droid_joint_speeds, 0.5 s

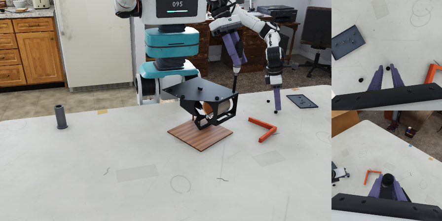R joints 118 -3 -115 70 104 -51 42, 597 120 324, 47 28 -84, 51 -86 0, 30. L joints 36 58 -49 97 50 -86 91, 461 420 37, 11 21 -97, 87 -49 -1, 27. Torso joints 389. Base. Camera 1528 -378 659, -86 20 -47, 23 97 0

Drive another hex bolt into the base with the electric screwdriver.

[-0.02, 0.00, -0.01, -0.01, -0.01, 0.01, 0.00, 0.99, 0.00, 0.00, 0.00, 0.00, 0.00, 0.00, 0.00, 0.79, 0.000, 0.000, 0.000, 0.000]
